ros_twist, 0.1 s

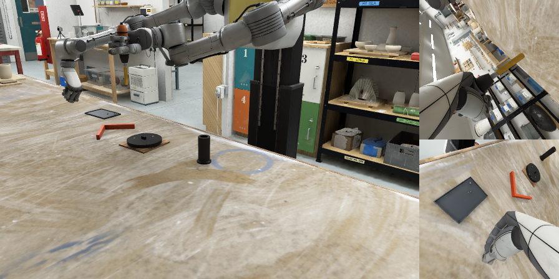R 633 -615 82, 25 -48 -84, -8 85 -51, 0, tips 19 45 122, 20 56 123, 7 48 68, -11 47 60. L 731 -59 349, 92 38 -7, -37 93 5, 0, tips 22 -64 115, 22 -41 73, 6 -40 72, -10 -37 66. Base. Camera 1307 857 457, -69 -63 -35, -67 74 1

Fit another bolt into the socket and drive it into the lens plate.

right_twist: {linear: {x: 0.136, y: -0.018, z: 0.075}, angular: {x: -0.27, y: -0.61, z: -0.23}}
right_gripper: {position: 0.000}
right_thumb: {thumb_x: 0.000, thumb_y: 0.000, thumb_z: 0.000}
right_index: {index_x: 0.000, index_y: 0.000, index_z: 0.000}
right_middle: {middle_x: 0.000, middle_y: 0.000, middle_z: 0.000}
right_ring: {ring_x: 0.000, ring_y: 0.000, ring_z: 0.000}
left_twist: {linear: {x: 0.000, y: 0.000, z: 0.000}, angular: {x: 0.00, y: 0.00, z: 0.00}}
left_gripper: {position: 0.000}
left_thumb: {thumb_x: 0.000, thumb_y: 0.000, thumb_z: 0.000}
left_index: {index_x: 0.000, index_y: 0.000, index_z: 0.000}
left_middle: {middle_x: 0.000, middle_y: 0.000, middle_z: 0.000}
left_ring: {ring_x: 0.000, ring_y: 0.000, ring_z: 0.000}
cmd_vel: {linear: {x: 0.000, y: 0.000}, angular: {z: 0.00}}
